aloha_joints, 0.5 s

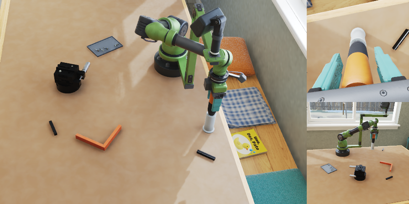R joints -47 59 91 99 -92 104 112, -83 410 155, 0 0 -100, 0 100 0, 60. Camera 364 1585 1354, -13 -70 -70, -99 14 4
[-0.826, 1.022, 1.590, 1.723, -1.598, 1.820, 1.962, 0.63]

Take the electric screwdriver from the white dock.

[-0.827, 1.048, 1.592, 1.734, -1.624, 1.820, 1.977, 0.63]
